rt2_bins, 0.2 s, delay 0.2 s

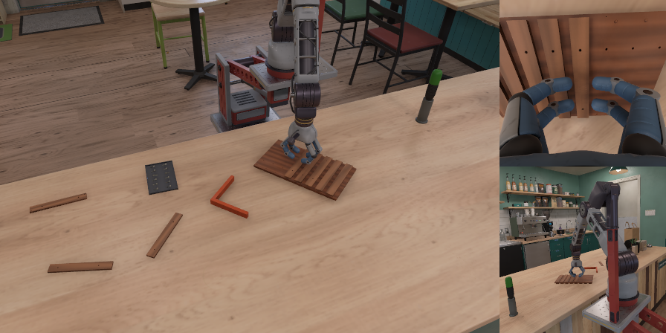R 830 -194 35, 0 0 -100, -82 -57 0, 26, tips 18 -21 131, 18 21 130, -18 21 131, -18 -21 131. Base. Camera 1755 -756 928, -70 28 -66, 38 93 0

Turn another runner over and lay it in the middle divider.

0 128 128 128 128 128 128 202 128 128 128 128 128 128 128 128 128 128 128 128 128 108 128
